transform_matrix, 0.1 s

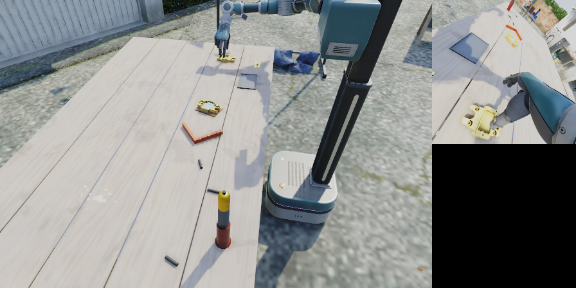R 548 -322 837, 0 0 -100, 10 100 0, 92, tips 15 -7 125, 24 100 125, 6 101 125, -10 40 66, -22 39 60. Base. Camera 305 1181 1538, 14 -71 -69, -98 -19 -1
matrix: -0.995 0.097 -0.001 0.548 0.097 0.995 0.002 -0.322 0.001 0.002 -1.000 0.837; gripper: 0.092; thumb: 0.015 -0.007 0.125; index: 0.024 0.100 0.125; middle: 0.006 0.101 0.125; ring: -0.010 0.040 0.066; little: -0.022 0.039 0.060
base: 0.000 0.000 0.000

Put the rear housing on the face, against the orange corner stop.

matrix: -0.995 0.098 0.000 0.550 0.098 0.995 -0.005 -0.357 0.000 -0.005 -1.000 0.835; thumb: 0.015 -0.007 0.124; index: 0.024 0.100 0.126; little: -0.021 0.039 0.060
